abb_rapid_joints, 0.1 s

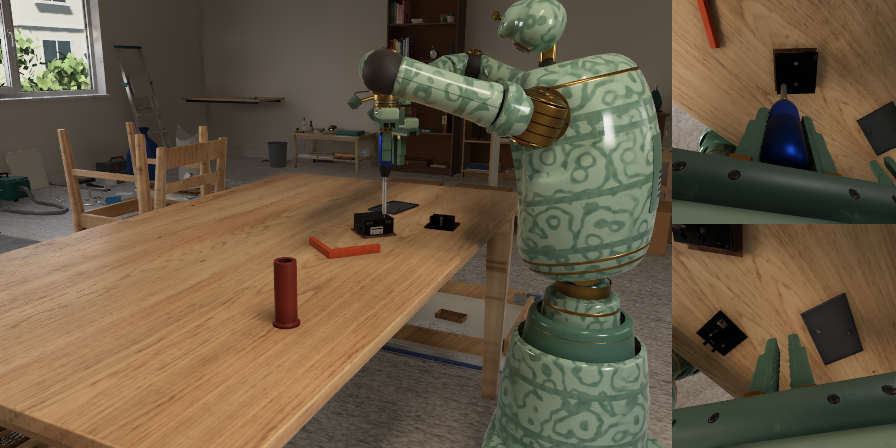R joints 127 26 -110 98 -99 93 -26, 522 -104 169, 0 0 -100, 91 -42 0, 11. L joints 123 27 -96 103 -108 107 71, 489 83 209, 1 0 -100, 50 -87 1, 34. Torso joints 209. Base. Camera -71 1533 427, 42 -87 -25, -90 -43 0
T_ROB_R: MoveAbsJ [126.9,25.9,-110.3,98.2,-98.8,92.7,-26.2], vmax, fine, tool0;
T_ROB_R: g_MoveTo 11.5;
T_ROB_L: MoveAbsJ [123.0,26.6,-96.2,102.7,-107.6,107.4,71.0], vmax, fine, tool0;
T_ROB_L: g_MoveTo 34.4;
Set_torso [208.8];
Set_base [0.0,0.0,0.0];

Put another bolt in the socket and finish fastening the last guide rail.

T_ROB_L: MoveAbsJ [122.7,26.5,-96.3,102.9,-107.9,107.1,71.3], vmax, fine, tool0;
T_ROB_L: g_MoveTo 0.1;
